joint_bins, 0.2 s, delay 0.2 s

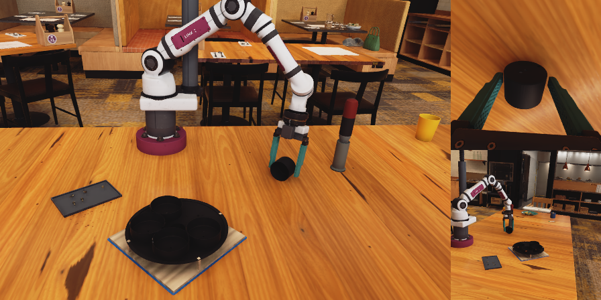R joints -62 49 90 -30 53 104, 242 367 32, 14 -13 -98, 69 73 0, 72. Camera 1101 59 519, -89 13 -44, 13 99 4

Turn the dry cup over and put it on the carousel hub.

152 130 132 198 133 46 229
